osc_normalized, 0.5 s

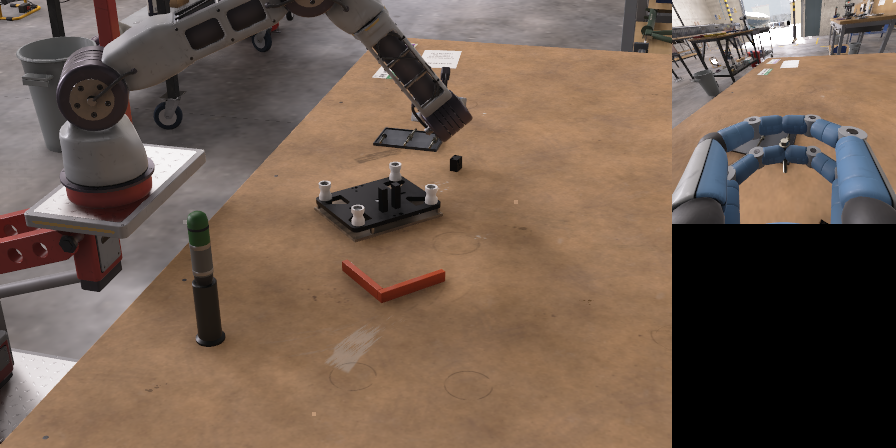R 808 512 111, -27 91 -31, 96 26 -8, 0, tips 18 -6 129, 18 5 129, -18 8 129, -18 -7 130. Base. Camera 1271 -1524 928, -29 84 -46, 95 31 -4

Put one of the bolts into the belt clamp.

[0.261, -0.259, -0.067, 0.435, 0.024, 0.065, 0.99, 0.000, 0.000, 0.000, 0.000, 0.000, 0.000, 0.000, 0.000, 0.000, 0.000, 0.000, 0.000, 0.000, 0.000, 0.000]
